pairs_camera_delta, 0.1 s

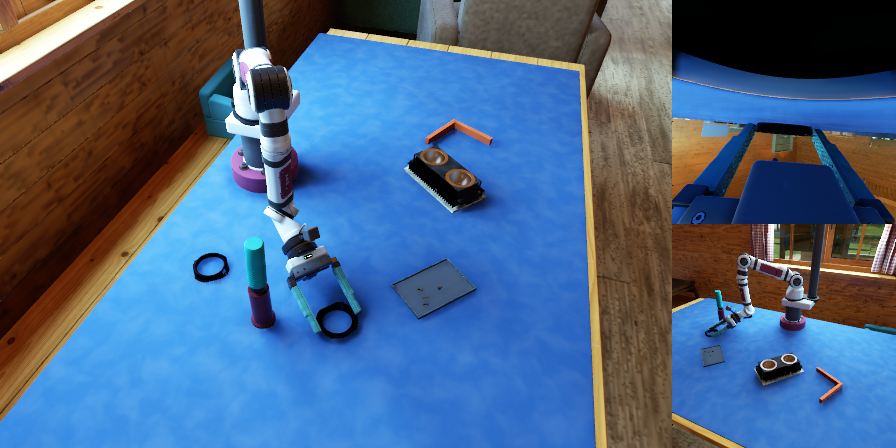R 0 180 952, 46 84 -27, 86 -36 36, 78. Camera 814, 0 -71 -71

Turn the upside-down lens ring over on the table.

grip=-3
